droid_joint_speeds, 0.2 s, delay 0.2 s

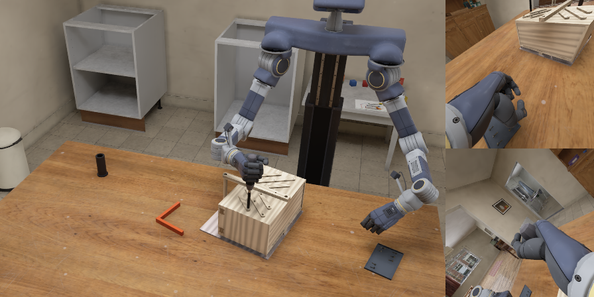R joints 39 32 -38 74 110 -55 3, 591 -109 355, -1 100 4, 99 0 12, 0, tips 35 64 103, 20 38 67, 6 37 67, -9 33 63, -22 31 61. L joints 62 37 -63 68 76 -81 -47, 459 243 87, -29 -29 -91, -71 71 0, 4, tips 18 -34 106, 18 -61 108, 6 -44 74, -10 -40 66, -22 -39 60. Torso joints 651. Base. Camera 1864 80 1230, -81 -23 -53, -28 96 2

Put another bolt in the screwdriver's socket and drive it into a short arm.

[-0.01, -0.01, 0.00, -0.01, 0.00, 0.00, -0.02, 1.00, 0.000, 0.000, 0.000, 0.000, 0.000, 0.000, 0.000, 0.000, 0.000, 0.000, 0.000, 0.000, 0.000, 0.000, 0.000, 0.00, 0.00, 0.00, 0.00, 0.00, 0.00, 0.00, 0.96, 0.000, 0.000, 0.000, 0.000, 0.000, 0.000, 0.000, 0.000, 0.000, 0.000, 0.000, 0.000, 0.000, 0.000, 0.000, 0.000, 0.000, 0.000, 0.00]
